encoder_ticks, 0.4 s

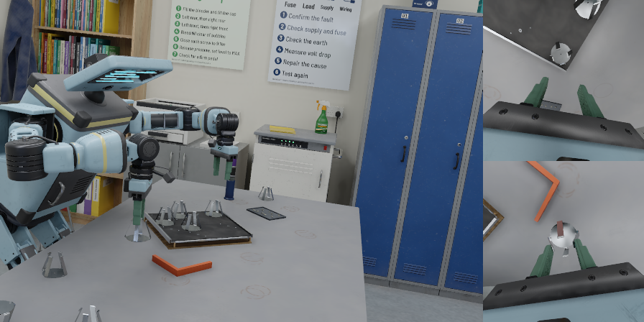R joints 119 55 -84 113 -89 96 39, 475 -269 160, 1 -1 -100, 32 -95 1, 43. L joints 122 60 -85 104 -87 97 -74, 501 334 183, 0 0 -100, -88 48 0, 58. Torso joints 368. Base. Camera 1172 -1568 649, -29 94 -20, 94 32 11
3401,2678,1095,3331,1041,3136,2486,43,3442,2727,1087,3230,1059,3152,1204,58,368,0,0,2048

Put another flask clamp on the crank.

3394,2524,1090,3341,1036,3129,2396,33,3437,2727,1084,3230,1057,3148,1203,58,370,0,0,2048
